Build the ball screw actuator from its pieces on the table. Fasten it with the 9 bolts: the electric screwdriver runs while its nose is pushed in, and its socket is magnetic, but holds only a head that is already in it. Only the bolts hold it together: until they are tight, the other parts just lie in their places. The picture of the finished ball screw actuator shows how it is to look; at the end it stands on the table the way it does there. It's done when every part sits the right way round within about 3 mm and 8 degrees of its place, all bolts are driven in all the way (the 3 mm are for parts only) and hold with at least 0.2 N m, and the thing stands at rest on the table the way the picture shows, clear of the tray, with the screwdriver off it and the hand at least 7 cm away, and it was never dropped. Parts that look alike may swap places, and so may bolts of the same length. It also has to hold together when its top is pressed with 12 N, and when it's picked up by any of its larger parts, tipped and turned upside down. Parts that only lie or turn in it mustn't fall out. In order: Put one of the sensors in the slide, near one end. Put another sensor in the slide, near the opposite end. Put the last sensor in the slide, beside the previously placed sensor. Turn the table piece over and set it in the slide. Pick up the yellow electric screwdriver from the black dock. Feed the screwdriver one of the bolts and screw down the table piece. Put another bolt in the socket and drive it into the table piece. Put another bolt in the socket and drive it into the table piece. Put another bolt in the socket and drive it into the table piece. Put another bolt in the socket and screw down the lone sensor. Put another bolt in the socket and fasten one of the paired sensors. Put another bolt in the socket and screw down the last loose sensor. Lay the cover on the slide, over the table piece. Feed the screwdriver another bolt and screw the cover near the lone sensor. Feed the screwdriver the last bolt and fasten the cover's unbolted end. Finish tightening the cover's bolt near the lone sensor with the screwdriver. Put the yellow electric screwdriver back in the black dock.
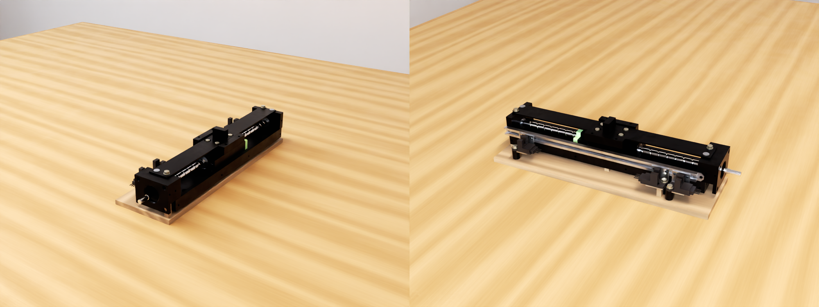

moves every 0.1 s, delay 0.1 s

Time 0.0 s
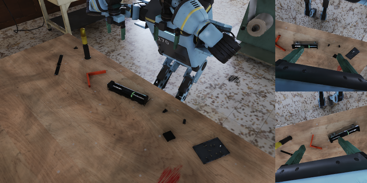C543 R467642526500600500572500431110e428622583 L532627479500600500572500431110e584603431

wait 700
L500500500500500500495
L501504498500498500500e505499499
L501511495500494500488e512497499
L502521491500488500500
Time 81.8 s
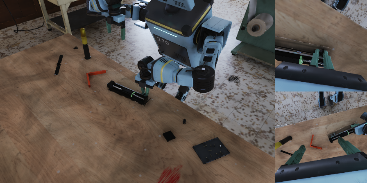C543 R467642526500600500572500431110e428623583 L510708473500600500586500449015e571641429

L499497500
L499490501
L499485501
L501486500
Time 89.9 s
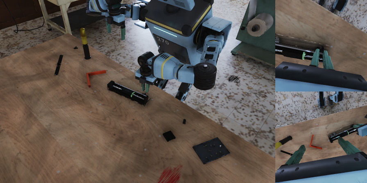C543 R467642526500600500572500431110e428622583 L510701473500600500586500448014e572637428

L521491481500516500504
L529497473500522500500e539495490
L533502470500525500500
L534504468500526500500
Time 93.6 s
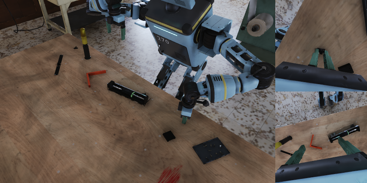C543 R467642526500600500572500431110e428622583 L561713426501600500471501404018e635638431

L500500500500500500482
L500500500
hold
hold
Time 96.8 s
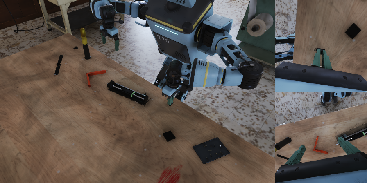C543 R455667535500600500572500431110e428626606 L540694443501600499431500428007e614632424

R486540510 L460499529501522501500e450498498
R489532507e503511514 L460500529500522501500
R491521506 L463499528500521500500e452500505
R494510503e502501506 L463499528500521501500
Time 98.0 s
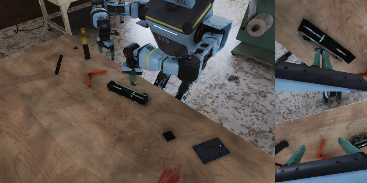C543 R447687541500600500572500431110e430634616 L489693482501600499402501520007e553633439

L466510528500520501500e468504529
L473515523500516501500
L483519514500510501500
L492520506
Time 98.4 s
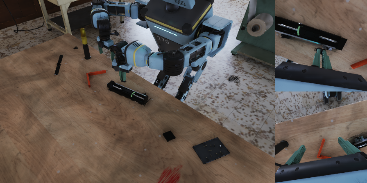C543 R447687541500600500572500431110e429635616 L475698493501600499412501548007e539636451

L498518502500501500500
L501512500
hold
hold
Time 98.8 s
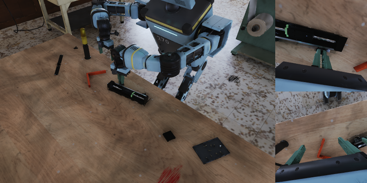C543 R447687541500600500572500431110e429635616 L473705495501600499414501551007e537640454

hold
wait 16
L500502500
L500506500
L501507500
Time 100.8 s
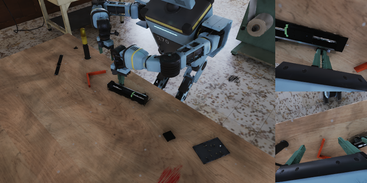C543 R447687541500600500572500431110e429635616 L473706495501600499414501551007e537641454

L501505500
L500504500
L500503500
L501502500
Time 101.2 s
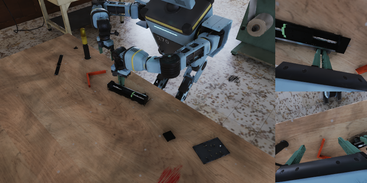C543 R447687541500600500572500431110e429635616 L473708495501600499414501551007e537642454

hold
hold
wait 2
L501501501500500500515
L501501501500500500507
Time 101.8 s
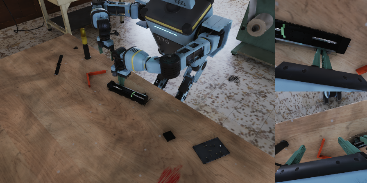C543 R447687541500600500572500431110e429635616 L473708495500600499414501551007e537642454

hold
hold
L500499500
L500493499
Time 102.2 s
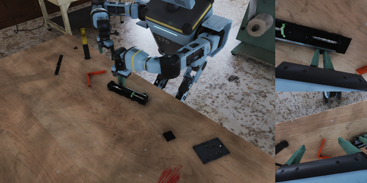C543 R447687541500600500572500431110e429635616 L474709495500600499414501551014e537642454

L500486499
L500484499
L499487500e500490499
L499493500
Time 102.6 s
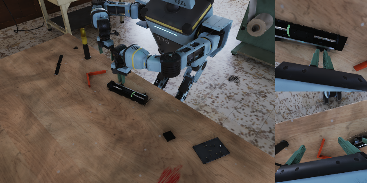C543 R447687541500600500572500431110e429635616 L474703495500600499414501551014e538640453

L500497500
hold
hold
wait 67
R499501504500502500500 L500496500
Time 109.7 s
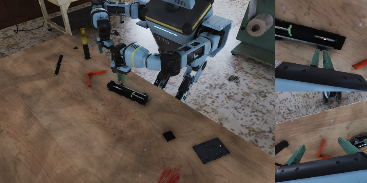C543 R447687541500600500572500431110e429635616 L474702495500600499414501551014e537638453

R498501512500506500500 L501487499
R497502524500511500500 L508482494
R495503535500516500500 L521484485
R493504544500520500500 L531488477
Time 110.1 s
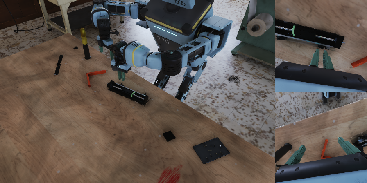C543 R446688546500600500566500425110e431635622 L475697494500600499414501551014e539636451

R492503549500522500500 L535492474e532493471
R492502551500523500500 L536494473
R493500550500523500500 L536494474
R494500548500522500500e539496542 L537495475
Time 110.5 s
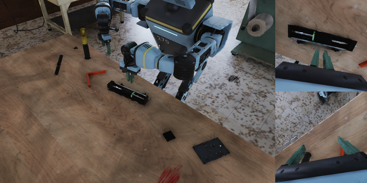C543 R443689567500600499537499407110e444633645 L490693483500600499414500551014e553633439

R493502546501522500500 L539496475e540495478
R492504546501523500500 L540497474
R492505547501523500500 L539497473
R488504546500524500494 L538498472
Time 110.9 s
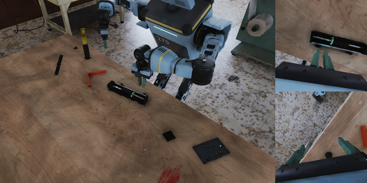C543 R439690588500600500504500400110e462631662 L507691472500600499414500551014e571632429

R482503543500526500500 L538499472e547497489
R474504537500528500486e518500509 L538498472
R465507529501529500500 L538496473
R458509520501528500485 L539497473
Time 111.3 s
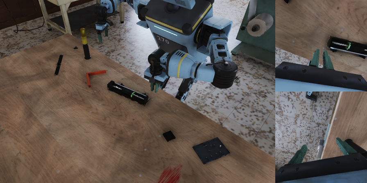C543 R431691607500600499464499407091e476629670 L524690459500600499414500551014e592630424

R454509511500526500500e478504489 L540497473
R452508504500524500483 L539497474
R451506500500523501500 L535497475
R451506498501522501482 L528498479
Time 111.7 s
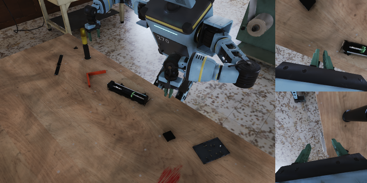C543 R412695613501600499430500429062e467630666 L541689448500600499414500551014e615630424

R451507498501522500500e468506476 L520499486
R451507498500523500482 L512499492
R450506499500523501500
R454508499500520501489
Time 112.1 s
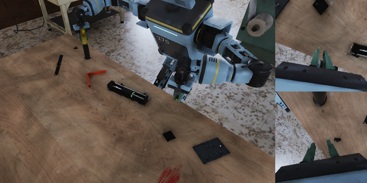C543 R390698613501600500410501457031e454633655 L551688441500600500414500551014e627631427

R463514498500516501500
R476517498500511501500 L500501500
R490517498500505501500
R498512498
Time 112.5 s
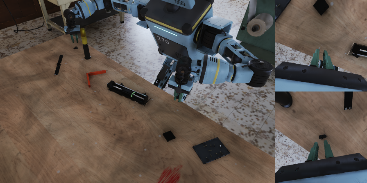C543 R374704613501600500402501481020e444634644 L551688441500600499414501551014e627631427

R500506499
hold
R500500499
hold
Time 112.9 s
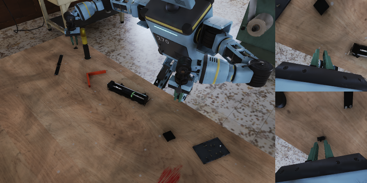C543 R374707613500600499402500482020e443635643 L551688441500600499414501551014e627631427

hold
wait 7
R500502500
R500507499
R500510499
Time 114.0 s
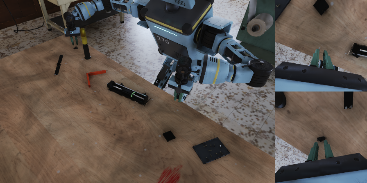C543 R374708613500600499402500482020e443635643 L551688441500600499414501551014e627631427

R501510500
R501509500
R500508500
R500506500
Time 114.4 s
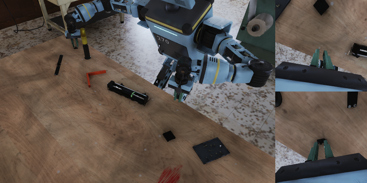C543 R374712613500600499402500482020e442636643 L551688441500600499414501551014e627631427

hold
hold
R500500500500500500480
hold
hold
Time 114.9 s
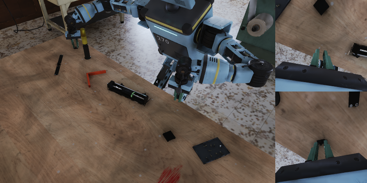C543 R374713613500600500402500482019e442636642 L551688441500600499414501551014e627631427

hold
hold
hold
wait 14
R501495499
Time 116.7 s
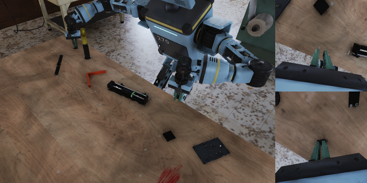C543 R374713613500600500402500482007e442636642 L551688441500600499414501551014e627631427

R502486498
R508479499500501500500
R519476501500503500500
R532478501500504500500
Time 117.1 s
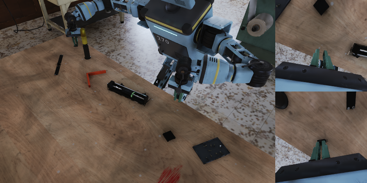C543 R377707612500600500401500483007e444635645 L551688441500600499414501551014e627631427

R543483501500505499500
R548488500500506499500e530496529
R551490501500506499500 Le500497500
R551490500500505499500e532497525
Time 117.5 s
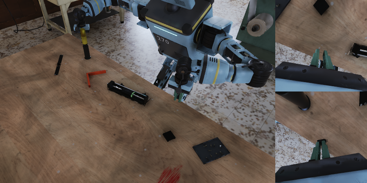C543 R396700613499600500400499491007e455632657 L551688441500600500414501551014e627631427

R550490500500505499500
R549492498500506499500
R549492495500507499500
R547491490500507499500
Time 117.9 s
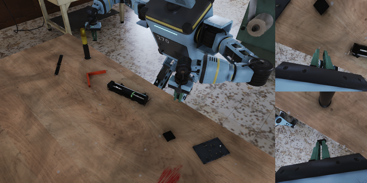C543 R418695612499600500400499500007e469630667 L551688441500600500414501551014e627630427

R544493483500506499500e516500507
R539495474500506499500 Le500502500
R532497466499507499500e487503494
R524499459499507499500
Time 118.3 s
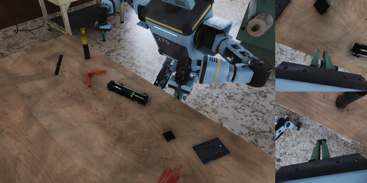C543 R436692603499600500401499510007e475629670 L551687441500600499414501551014e627631427

R519502455500506499500
R515502453500506500500
R512503452500506500500e455509465
R512503452500505500500
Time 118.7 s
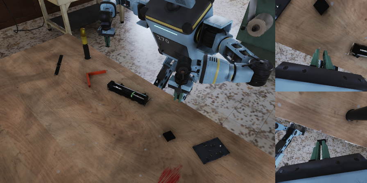C543 R444693583500600500402500520007e460630661 L551688441500600499414501551014e627630427

R514503452499505500500
R515503451499506500500
R515504450500506499500e463505445
R514503451500506500500
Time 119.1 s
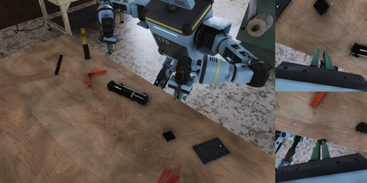C543 R450694562500600500404500528007e441635641 L551688441500600499414501551014e627631427

R513503453499506500500
R513503454499505500500
R511501454500505500500e485503445
R511502453500506500500
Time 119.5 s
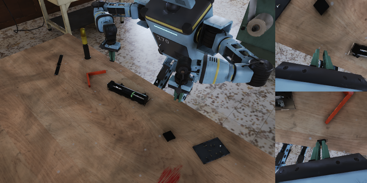C543 R456695541500600500407500536007e430638616 L551688441501600499414501551014e627631427

R512503453499506500500
R513504454499505500500
R514505454500505500500
R514504454500506500500e505502449
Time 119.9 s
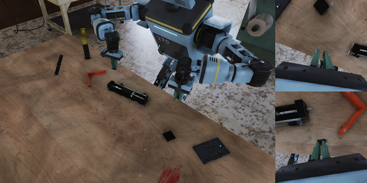C543 R462697520500600500410500544007e427640592 L551688441500600499414501551014e627631427

R513503455499506500500
R511507462499504501500
R508515475499503500500
R504519486
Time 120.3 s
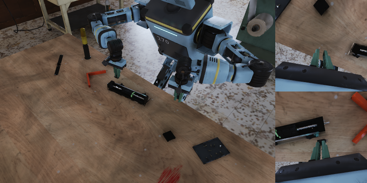C543 R467700502500600500414500550007e430641571 L551688441500600499414501551014e627631427

R502517494
R501512498
hold
hold
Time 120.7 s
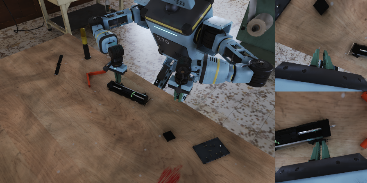C543 R468706500501600500414501551007e432646568 L551688441500600499414501551014e627631427

hold
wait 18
R500501500
R500503499500499501500
R500505499500498501500
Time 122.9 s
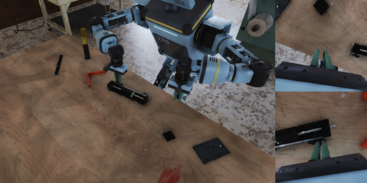C543 R468706500500600500414501551007e432646568 L551688441500600499414501551014e627631427

R500504499500498500500
R500503499
R500503499
R500503499
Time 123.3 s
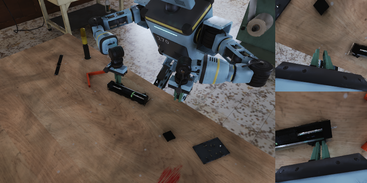C543 R468708499500600500413500549007e432646567 L551688441500600499414501551014e627631427

hold
hold
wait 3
R500500500500500500514
R500500500500500500507
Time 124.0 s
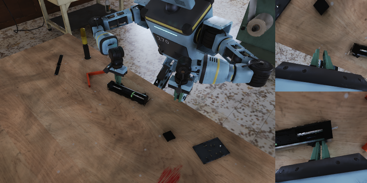C543 R468709499500600499413500549007e432647567 L551688441500600499414501551014e627631427

hold
hold
R500497500
R500490500
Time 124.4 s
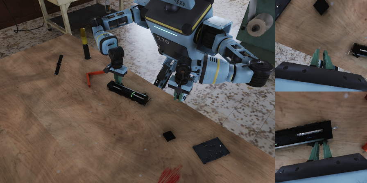C543 R468709499500600499413500549014e432647567 L551688441500600499414501551014e627631427

R500485500
R499486500
R499490500
hold
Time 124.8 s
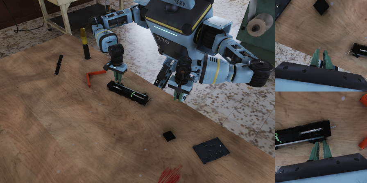C543 R468703499500600499413500549014e432644567 L551688441500600499414501551014e627631427

hold
R500500500
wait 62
R500499500 L500500499500501500505
R500492500 L498503493500503500500
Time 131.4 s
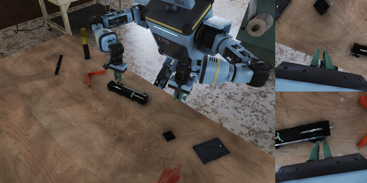C543 R468702499500600499413500549014e432644567 L551688441500600499414501551014e627631427

R499484501 L496506485500507500515
R495481510 L493510475500512500500
R490481521e493486522 L489514466500515500511e491502497
R484486531 L486516462500518500500
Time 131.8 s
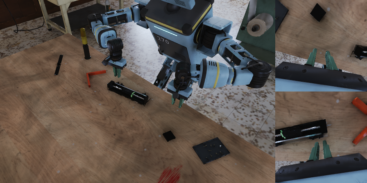C543 R466696502500600499413500549014e431641569 L549691432500600500422500562036e626632427

R481490537 L483517460500519500512
R481494539 L485518459500519500500
R481494539 L487516459499519500507
R480494540 L489519465499516500500e482504497
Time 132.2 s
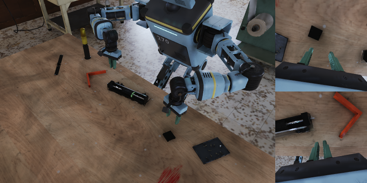C543 R458691518500600499413500549014e427637586 L542699415501600501443500582059e619634425

R480494540 L490521472499513501500
R481494537 L493520483499508501500
R483495534 L497517494
R488497525 L499509499500500500500
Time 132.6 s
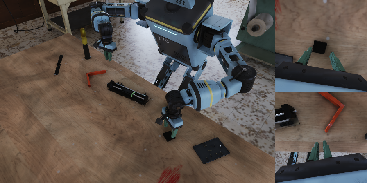C543 R450689535500600499413500549014e428636607 L538707404501600500457500590060e612637424

R493499515501500500500
R496500507
L500501500
hold
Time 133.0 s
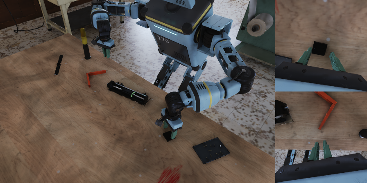C543 R447688541500600500413500549014e430635616 L538709404501600500457500590060e611638424

L500500500
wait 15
L500502499
L501509496
L501514495
